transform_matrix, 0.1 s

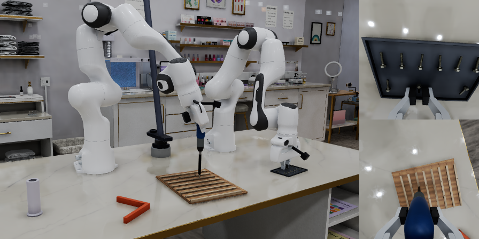R 428 -69 225, 10 33 -94, 94 -33 -1, 34. L 491 369 15, 0 0 -100, 18 -98 0, 9. Camera 1574 -923 509, -82 54 -17, 55 84 1
right matrix: 0.316 0.943 0.105 0.428 0.885 -0.333 0.326 -0.069 0.343 -0.010 -0.939 0.225; gripper: 0.034
left matrix: 0.984 0.176 0.003 0.491 0.176 -0.984 0.004 0.369 0.004 -0.003 -1.000 0.015; gripper: 0.009

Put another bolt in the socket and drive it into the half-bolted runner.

right matrix: 0.316 0.943 0.105 0.428 0.885 -0.333 0.326 -0.069 0.343 -0.010 -0.939 0.224; gripper: 0.000
left gripper: 0.010
